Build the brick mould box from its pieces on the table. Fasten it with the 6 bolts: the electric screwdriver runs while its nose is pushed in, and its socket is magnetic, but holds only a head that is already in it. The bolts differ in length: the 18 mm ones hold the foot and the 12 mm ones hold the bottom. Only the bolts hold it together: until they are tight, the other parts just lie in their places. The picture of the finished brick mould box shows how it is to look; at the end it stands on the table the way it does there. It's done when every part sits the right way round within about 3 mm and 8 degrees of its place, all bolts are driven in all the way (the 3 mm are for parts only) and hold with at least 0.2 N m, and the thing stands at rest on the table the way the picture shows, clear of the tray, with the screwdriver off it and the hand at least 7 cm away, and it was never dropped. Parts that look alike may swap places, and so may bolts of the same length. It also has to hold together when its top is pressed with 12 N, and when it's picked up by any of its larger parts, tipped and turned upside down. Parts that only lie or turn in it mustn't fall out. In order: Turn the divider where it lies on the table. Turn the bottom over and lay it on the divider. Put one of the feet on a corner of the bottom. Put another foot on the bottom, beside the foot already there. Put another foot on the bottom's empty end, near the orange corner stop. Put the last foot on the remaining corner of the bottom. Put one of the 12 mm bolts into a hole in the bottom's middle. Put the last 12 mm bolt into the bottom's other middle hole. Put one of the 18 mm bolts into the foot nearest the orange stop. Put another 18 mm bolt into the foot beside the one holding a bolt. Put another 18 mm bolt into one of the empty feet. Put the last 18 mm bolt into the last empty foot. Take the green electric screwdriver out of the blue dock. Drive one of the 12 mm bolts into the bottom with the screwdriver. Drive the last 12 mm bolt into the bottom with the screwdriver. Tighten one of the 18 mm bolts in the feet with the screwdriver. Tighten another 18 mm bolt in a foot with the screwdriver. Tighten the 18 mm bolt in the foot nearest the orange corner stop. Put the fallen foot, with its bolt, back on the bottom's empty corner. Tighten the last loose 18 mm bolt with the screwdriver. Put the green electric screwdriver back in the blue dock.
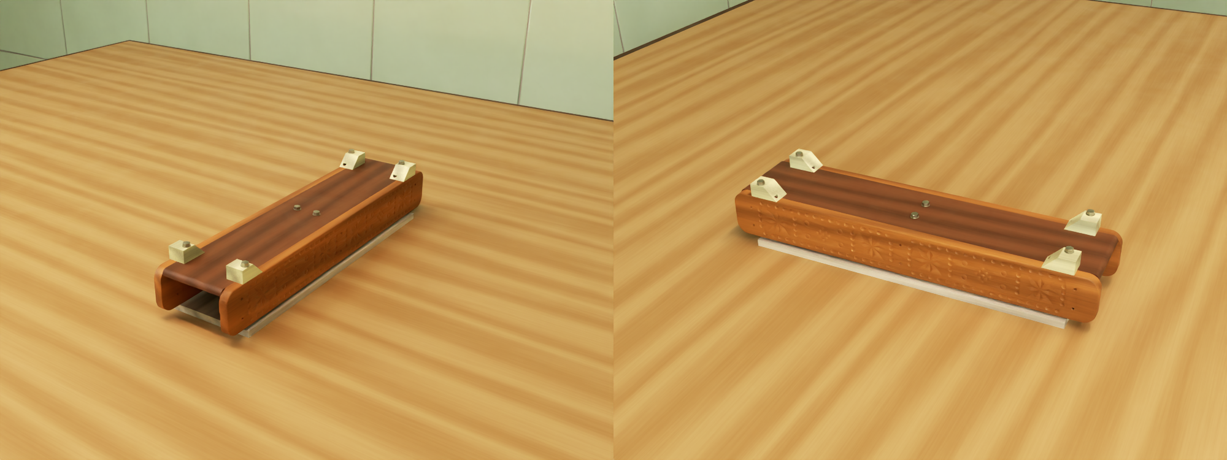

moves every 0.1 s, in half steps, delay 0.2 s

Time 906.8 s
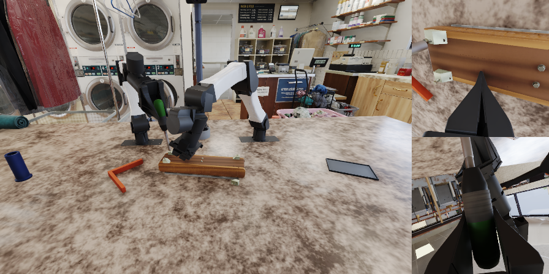C524 R465546403565541436573489567033 L480584397460591509586541469000

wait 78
R505476496492498494500
R500466497487500491500
R494462501481502489500
R490462508479502488500
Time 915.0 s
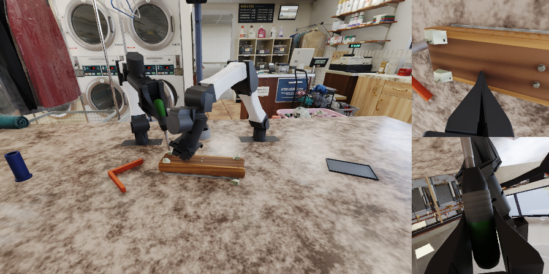C524 R465546402565541436573489567033 L480584397460591509586541469000

R494464505481502489500
R501462496
R509460491
R514456490487496491500
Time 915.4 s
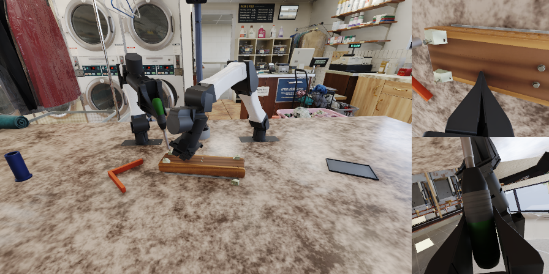C524 R463545405565537433574490567033 L480584397460591509586541469000

R515454489
R516454487
R513452485486498492500
hold
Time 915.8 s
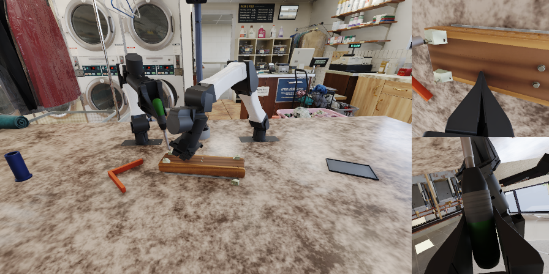C524 R464546405566538435573490568033 L480584397460591509586541469000

R512454486
R511456488487498491500
R511460488
R511464488487498494500
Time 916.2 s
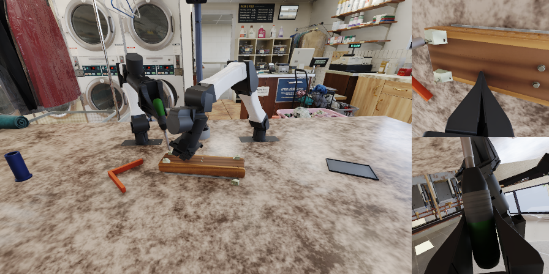C524 R464546404566539435573490568033 L480584397460591509586541469000

R510468490489498495500
R510474490492498494500
R510476492493498495500
R510478492
R510478492495498497500
